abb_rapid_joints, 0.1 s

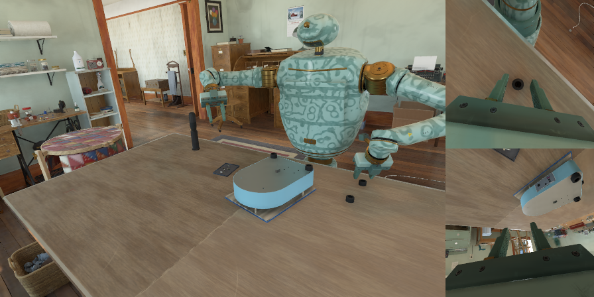R joints 98 75 -78 119 115 -62 9, 521 -251 262, 46 54 -71, -76 65 0, 44. L joints 61 71 -75 121 128 -98 -72, 299 269 39, -43 -28 -86, -54 84 0, 46. Torso joints 253. Base. Camera 1293 436 535, -70 -61 -37, -63 77 -8
T_ROB_R: MoveAbsJ [97.6,75.5,-78.3,118.6,115.2,-62.1,9.1], vmax, fine, tool0;
T_ROB_R: g_MoveTo 43.8;
T_ROB_L: MoveAbsJ [61.2,71.1,-75.1,121.4,127.5,-97.7,-71.9], vmax, fine, tool0;
T_ROB_L: g_MoveTo 45.8;
Set_torso [253.3];
Set_base [0.0,0.0,0.0];

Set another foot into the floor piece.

T_ROB_L: MoveAbsJ [60.8,70.8,-75.2,120.8,127.1,-97.4,-72.4], vmax, fine, tool0;
